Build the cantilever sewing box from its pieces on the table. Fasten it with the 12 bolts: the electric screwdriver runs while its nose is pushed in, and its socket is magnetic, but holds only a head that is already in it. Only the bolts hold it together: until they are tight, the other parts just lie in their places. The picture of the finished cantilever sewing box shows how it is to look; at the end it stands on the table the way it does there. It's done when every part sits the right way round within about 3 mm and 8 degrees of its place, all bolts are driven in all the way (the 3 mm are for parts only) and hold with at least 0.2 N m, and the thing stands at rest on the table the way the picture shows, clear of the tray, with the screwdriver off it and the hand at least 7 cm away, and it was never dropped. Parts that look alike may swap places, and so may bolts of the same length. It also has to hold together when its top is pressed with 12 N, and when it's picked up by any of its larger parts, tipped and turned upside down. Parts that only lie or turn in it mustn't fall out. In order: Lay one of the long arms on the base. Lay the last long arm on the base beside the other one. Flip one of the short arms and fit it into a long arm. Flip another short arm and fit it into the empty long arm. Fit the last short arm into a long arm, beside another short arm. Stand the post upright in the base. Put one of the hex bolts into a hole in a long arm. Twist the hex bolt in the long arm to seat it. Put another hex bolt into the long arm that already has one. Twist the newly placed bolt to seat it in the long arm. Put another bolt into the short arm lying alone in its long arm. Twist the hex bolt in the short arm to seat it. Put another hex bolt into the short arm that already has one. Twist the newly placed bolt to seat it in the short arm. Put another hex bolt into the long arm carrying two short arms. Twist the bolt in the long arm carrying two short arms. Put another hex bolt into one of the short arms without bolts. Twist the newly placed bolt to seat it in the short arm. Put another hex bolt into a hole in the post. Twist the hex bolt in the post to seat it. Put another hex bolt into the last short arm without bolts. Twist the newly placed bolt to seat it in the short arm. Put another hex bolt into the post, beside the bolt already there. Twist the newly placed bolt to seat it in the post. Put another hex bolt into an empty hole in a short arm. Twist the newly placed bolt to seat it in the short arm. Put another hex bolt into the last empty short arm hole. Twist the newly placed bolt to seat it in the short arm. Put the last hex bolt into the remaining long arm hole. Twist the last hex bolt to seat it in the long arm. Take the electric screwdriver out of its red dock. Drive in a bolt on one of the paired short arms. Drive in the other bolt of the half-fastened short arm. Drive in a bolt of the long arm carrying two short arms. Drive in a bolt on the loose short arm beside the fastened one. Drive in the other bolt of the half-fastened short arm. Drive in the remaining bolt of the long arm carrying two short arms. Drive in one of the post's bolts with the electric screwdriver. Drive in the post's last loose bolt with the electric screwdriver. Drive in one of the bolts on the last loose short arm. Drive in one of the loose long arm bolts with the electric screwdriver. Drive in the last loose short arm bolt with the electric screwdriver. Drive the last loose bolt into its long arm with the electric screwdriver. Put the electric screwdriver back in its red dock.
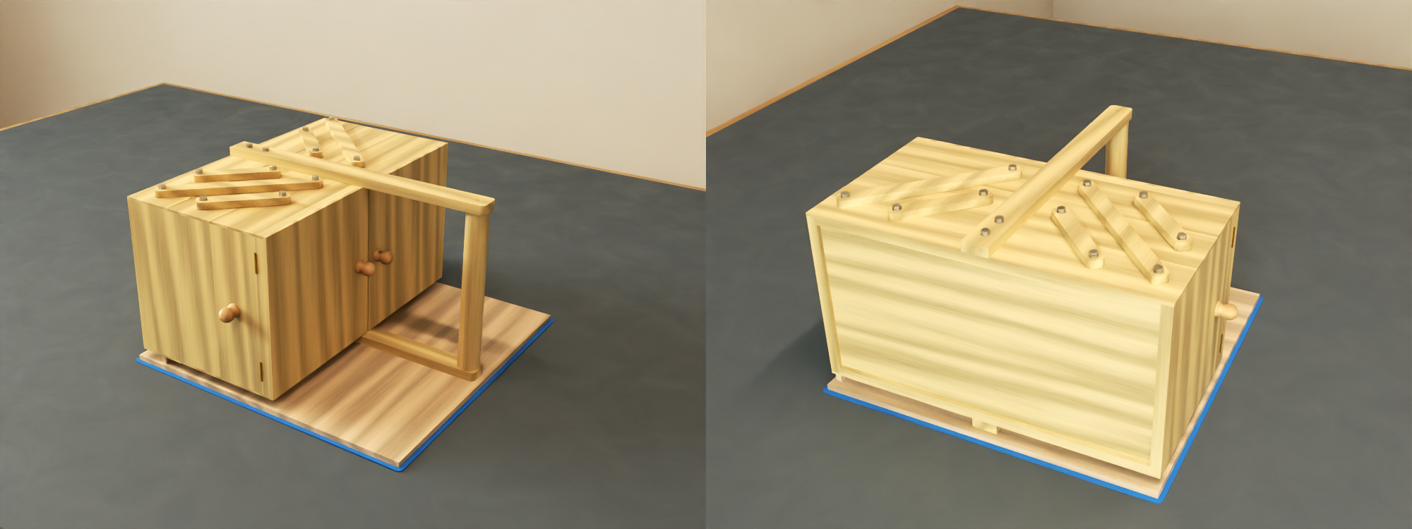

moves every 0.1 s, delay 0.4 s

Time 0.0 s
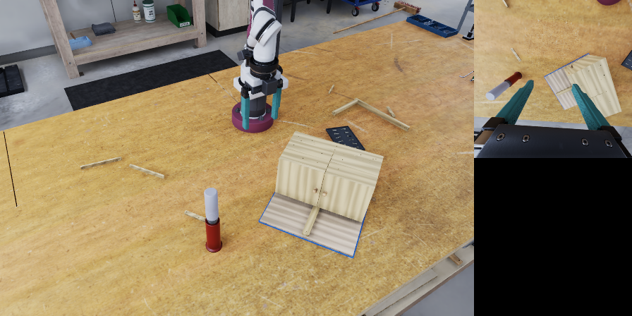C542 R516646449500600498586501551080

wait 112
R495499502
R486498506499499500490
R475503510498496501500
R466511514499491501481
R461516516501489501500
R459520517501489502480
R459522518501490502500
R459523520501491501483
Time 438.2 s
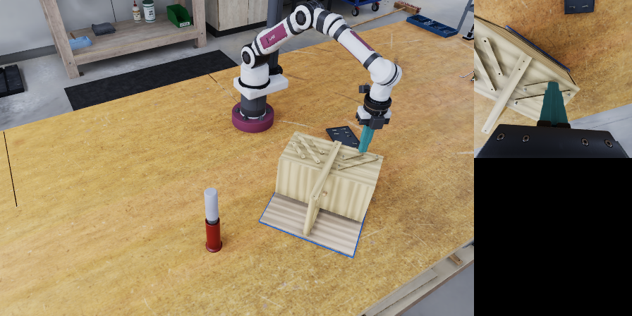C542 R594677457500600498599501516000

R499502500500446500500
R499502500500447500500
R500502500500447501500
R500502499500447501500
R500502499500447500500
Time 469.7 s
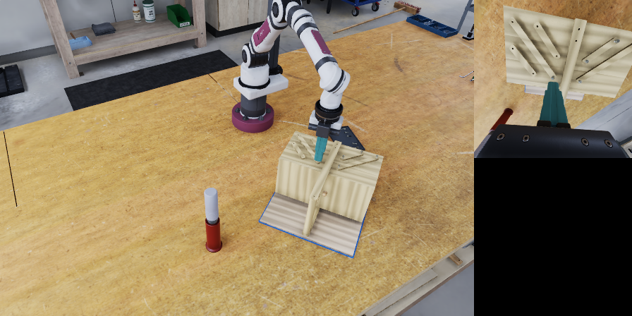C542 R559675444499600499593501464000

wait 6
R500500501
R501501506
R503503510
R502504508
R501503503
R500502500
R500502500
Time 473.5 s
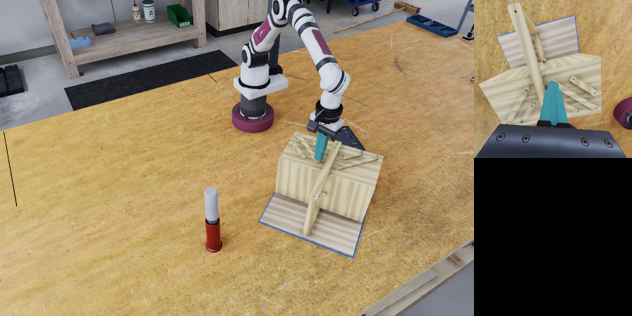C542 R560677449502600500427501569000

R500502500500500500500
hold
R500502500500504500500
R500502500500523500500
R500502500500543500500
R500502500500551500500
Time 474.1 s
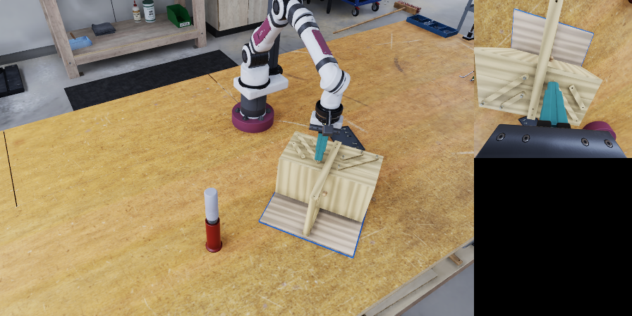C542 R559677449501600501404501528000

R500502500500553500500
R500502500500554500500
R499502500500554500500
R499502500500554500500
R500502500500554500500
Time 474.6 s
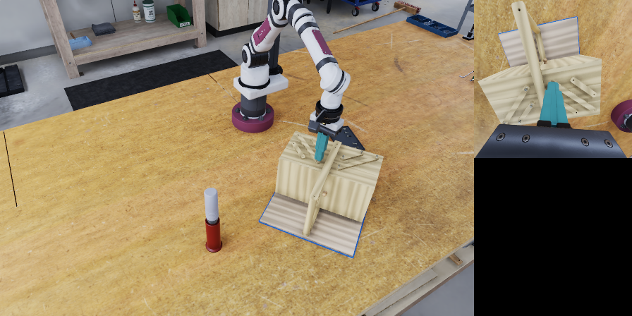C542 R560677449502600500431501573000

R500502500500554500500
R500502500500553500500
R500502500500553499500
R500502501500554499500
R499502501501554500500
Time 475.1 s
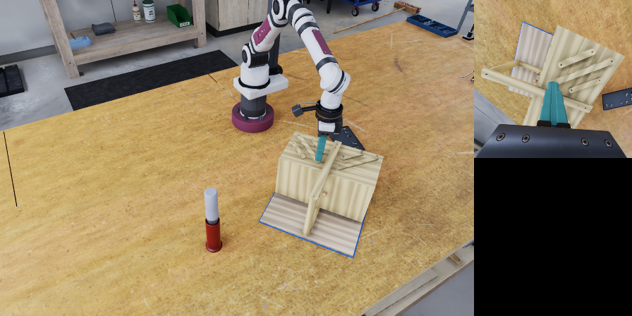C542 R560677448501600498516501599000

R499502500501554500500
R500502500500554500500
R500502500500554500500
R500502500500554500500
R500502500500553500500
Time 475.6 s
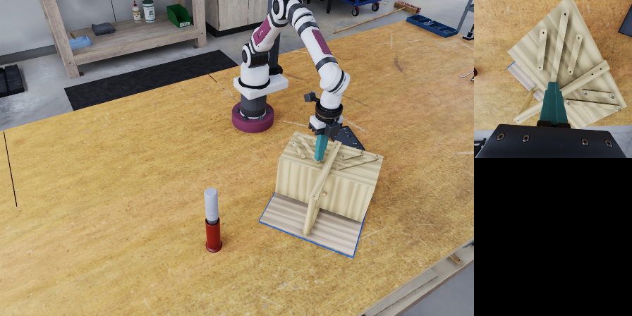C542 R560677448500600498596501529000

R500502500500553500500
R500502500500554499500
R500502500500554499500
R500501500500554500500
R500501500500554500500
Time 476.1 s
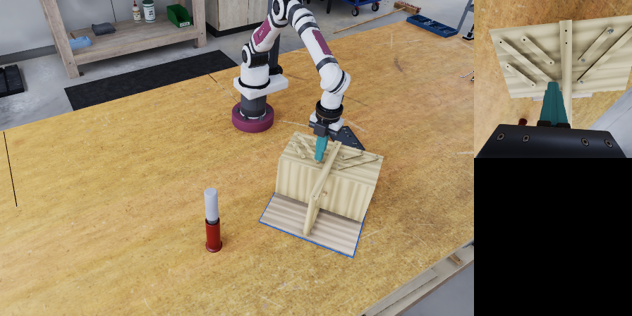C542 R559677447498600499575501434000

R500501500500554500500
R500502500500553500500
R500502500500553500500
R500502501500554500500
R500502500500550500500
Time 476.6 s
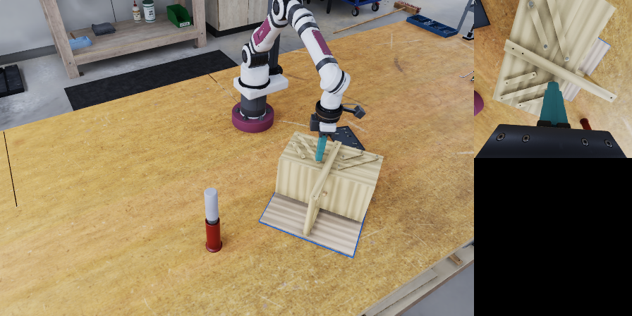C542 R559677448499600501483501401000

R500501500500531500500
hold
hold
R500502500500501500500
hold
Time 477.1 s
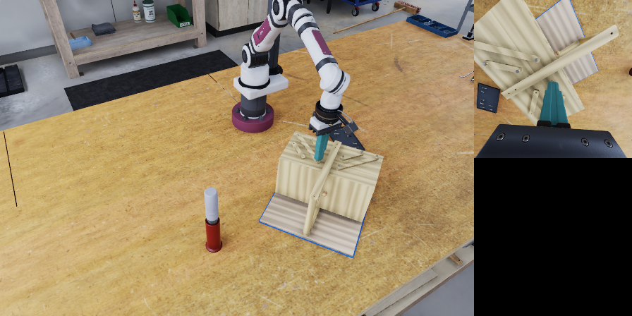C542 R559677448500600502408501460000

hold
hold
hold
hold
hold
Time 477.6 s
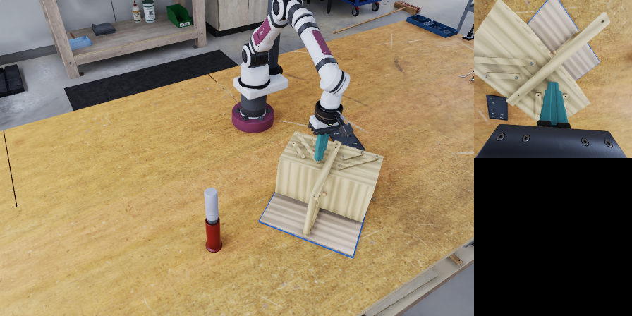C542 R559677448500600502405501469000

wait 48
R500501500
R500499500
R500498500500491500500
R500497500500471500500
R500498500500454500500
R500499500500448500500
R500500500500447500500
R500500500500447500500
R500500500500447500500
R500500500500447500500
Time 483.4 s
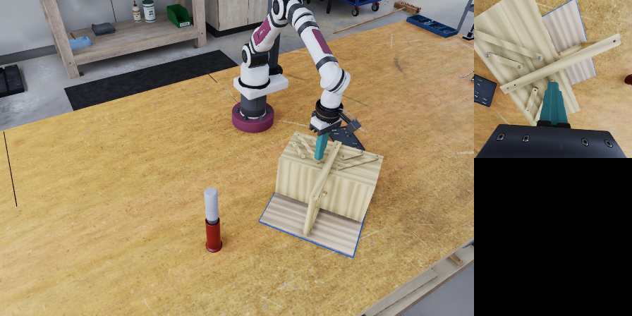C542 R559676448500600502424501435000

R500500500500447500500
R500500500500447500500
R500500500501447500500
R500500500501447500500
R500501500500455500500
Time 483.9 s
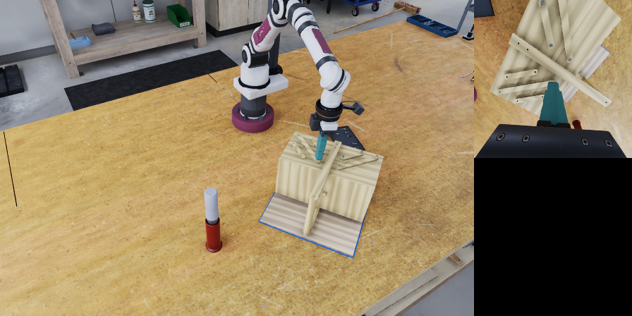C542 R559676448498600500516500401000

R500502500500476500500
R500502500
R500502500
R500502500
hold
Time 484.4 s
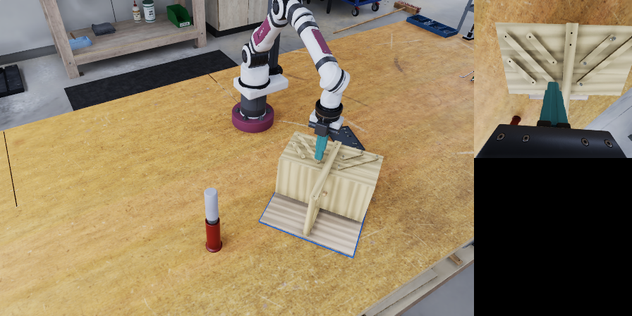C542 R559676447499600499590500457000

R500502501500509500500
R500502500500529500500
R500502500500546500500
R500501500500553500500
R500501500500554500500
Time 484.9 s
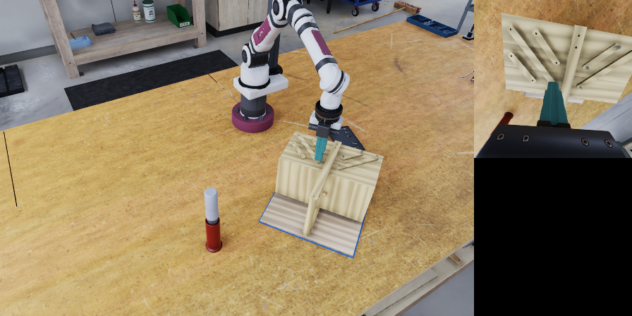C542 R559677447499600499593501463000

R500502500500554500500
R501502500500554500500
R501501500500554500500
R500502500500553500500
R500502500500554500500
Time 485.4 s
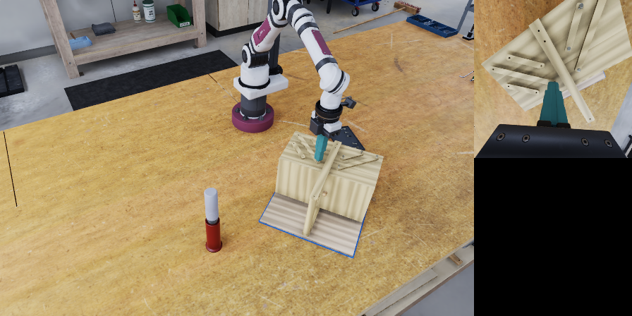C542 R559677447498600500547501412000

R500501500499554500500
R500501500499553500500
R500501500500545500500
R500501500500524500500
hold
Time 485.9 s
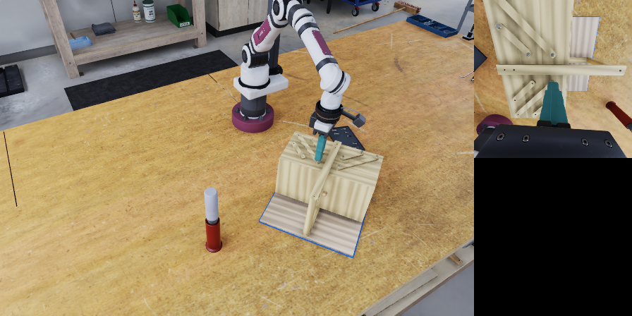C542 R559677448499600502441501420000

hold
R500501500500500500500
hold
hold
hold
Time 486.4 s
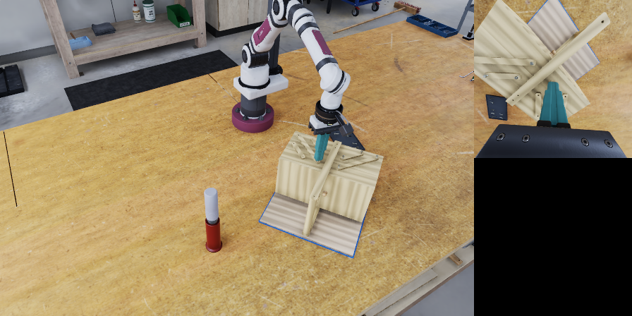C542 R559677448500600502405501469000

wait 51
R502497501499498500500
R505488503497495501500
R511483508495487503500
R519485513492475507500
R523489516490467510500
R522493517490464511500
R520495517490463511514
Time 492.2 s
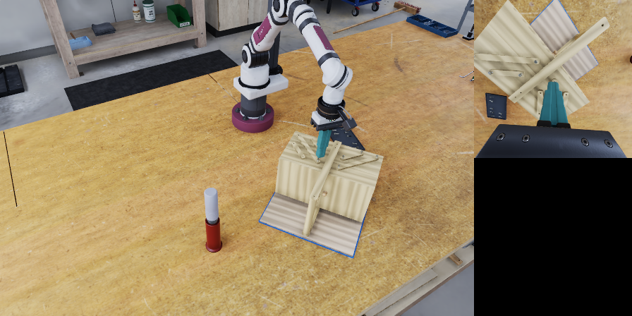C542 R560674450499600499407498464000

R520496518490463512508
R520496519491462512500
R520497519492462512500
R520499521492462512500
R520499522492461512500
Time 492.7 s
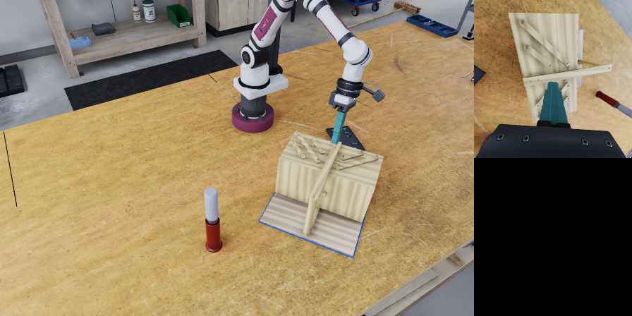C542 R572669458488596474450472418000

R519499523493461512500
R518501523493462512500
R518502525493461512507
R518502526493461512500
R517503526493461512500
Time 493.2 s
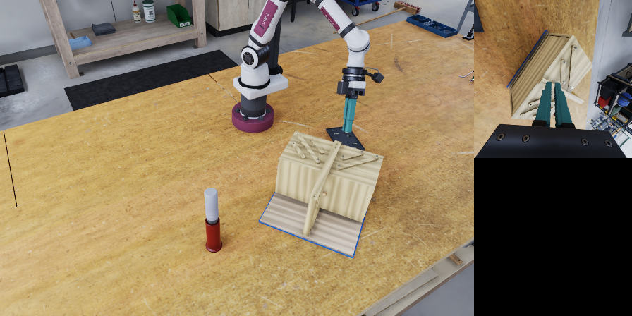C542 R583667470495587450525453415006

R516505527493462512500
R515506528492462512500
R514507529492461512500
R514508530493461511500
R513510531493461511500
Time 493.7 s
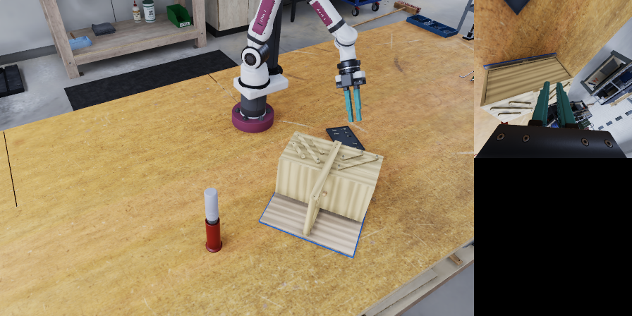C542 R593668484517579441584457466013

R511511531493461512500
R510513531493461512500
R509516531494462511500
R508518531494462511500
R507520530494461512500
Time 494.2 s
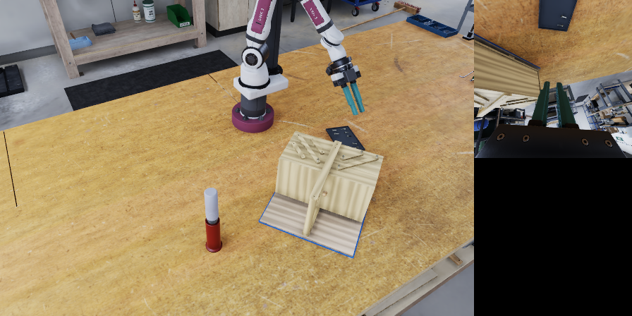C542 R600672499539576449591476533013

R505523528495462512500
R504527527497463512500
R503532527498464512500
R502538524500468512500
R501545521502474513500
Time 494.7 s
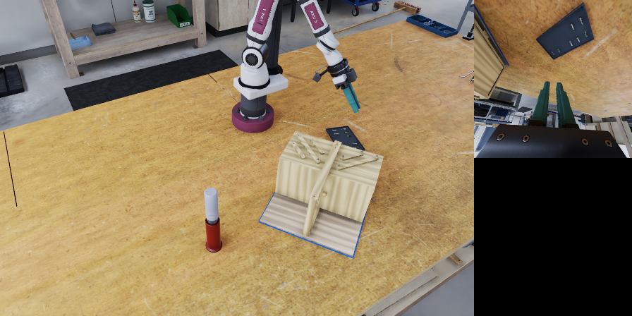C542 R605682519551582475539504592013

R501548516504482512500
R501547509504491510500
R501537503503497507500
R501521500
R501509499500500501500
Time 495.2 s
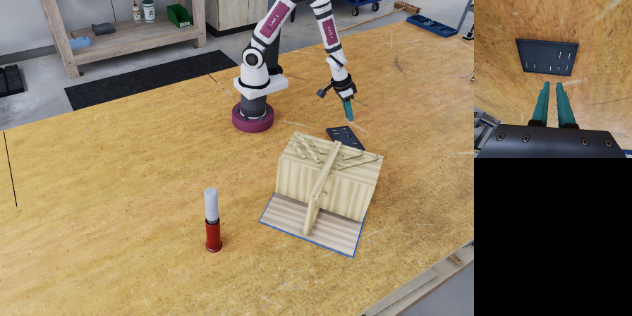C542 R606701532539592500482508598013

hold
R501500499500501500500
hold
R500500499
hold
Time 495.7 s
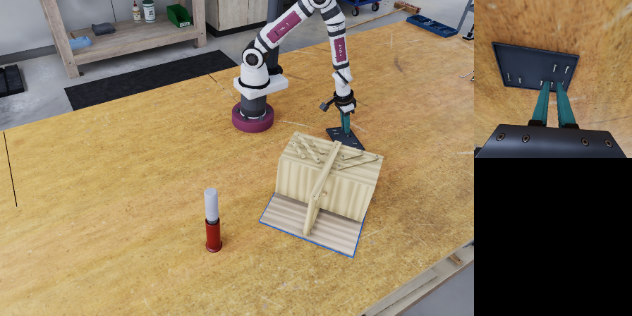C542 R606717535528596507472501596013

hold
hold
hold
hold
hold
hold
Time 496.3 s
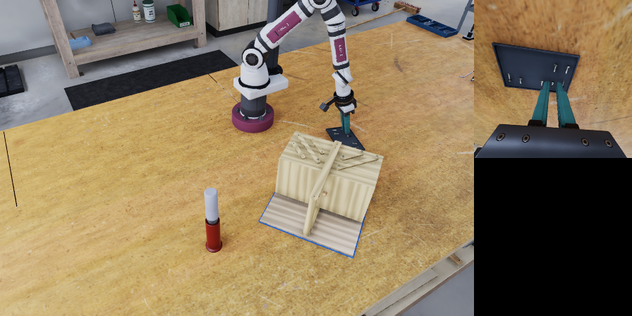C542 R606717534528596507473501596013

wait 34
R501503500
R501505500
R501505500
R500504500
hold
R500501500
hold
R500501500500500500487
hold
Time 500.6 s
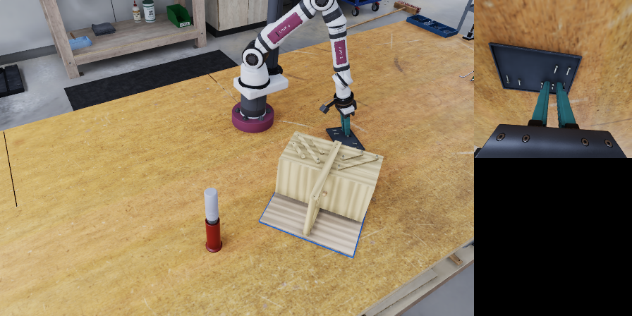C542 R607719534528596507473501596013

hold
hold
hold
hold
hold
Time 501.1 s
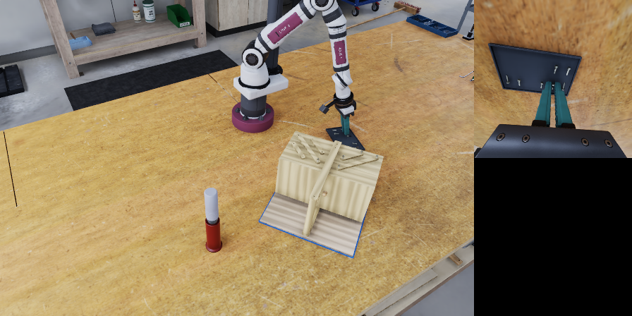C542 R607719534528596507473501596006

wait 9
R500499500
R500495500
R500484499499500498500
R500469497498500495500
R500458494496500492500
R499452489493499490500
R497451482489497489500
R496453475483495489500
